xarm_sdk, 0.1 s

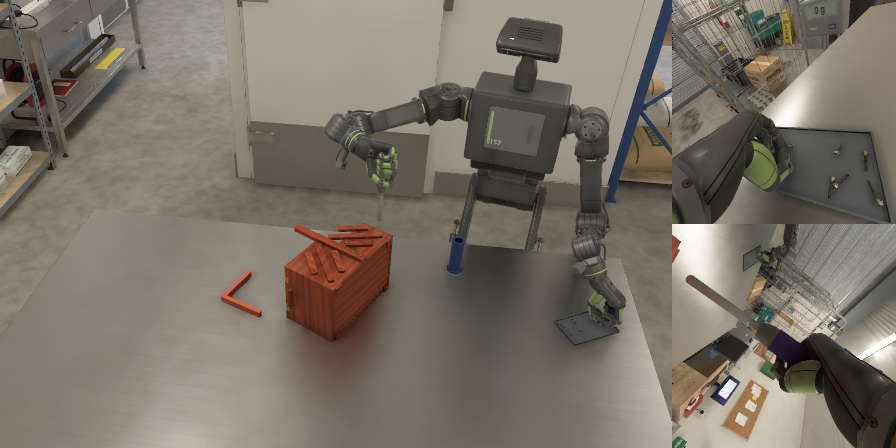R 626 -256 1167, 90 41 -13, -43 90 -10, 0, tips 35 64 103, 20 37 69, 6 35 69, -9 32 64, -21 38 54. L 496 351 757, 29 -4 -95, -30 -95 -5, 0, tips 18 -41 105, 19 -54 107, 6 -44 67, -10 -41 60, -22 -40 54. Base. Camera 1996 95 2090, -76 -27 -60, -34 94 1
right.set_servo_cartesian([625.8, -256.2, 1167.5, -141.5, 80.5, -116.4])
right.set_gripper_position(0)
right.move_thumb(35.0, 63.5, 103.0)
right.move_index(19.9, 36.8, 69.0)
right.move_middle(5.8, 35.5, 68.7)
right.move_ring(-9.0, 32.4, 63.8)
right.move_little(-21.4, 38.4, 54.4)
left.set_servo_cartesian([495.8, 351.1, 757.4, -177.2, -17.1, -18.1])
left.set_gripper_position(0)
left.move_thumb(18.2, -40.7, 104.5)
left.move_index(19.0, -54.1, 106.6)
left.move_middle(6.2, -43.6, 67.1)
left.move_ring(-10.0, -41.2, 59.8)
left.move_little(-21.5, -40.5, 54.3)
base.move(0.0, 0.0, 0.0)

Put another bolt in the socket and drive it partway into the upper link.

right.set_servo_cartesian([626.0, -256.2, 1167.7, -142.4, 80.3, -117.3])
right.move_thumb(34.0, 65.7, 101.8)
right.move_index(21.0, 44.7, 57.8)
right.move_middle(5.3, 43.5, 58.8)
right.move_ring(-9.7, 43.3, 52.6)
right.move_little(-20.4, 37.8, 54.9)
left.set_servo_cartesian([496.1, 351.0, 756.9, -177.1, -17.1, -18.1])
left.move_thumb(19.2, -43.8, 103.6)
left.move_index(19.0, -51.1, 105.7)
left.move_middle(6.1, -43.7, 68.6)
left.move_ring(-10.1, -41.1, 60.1)
left.move_little(-21.3, -40.4, 54.9)
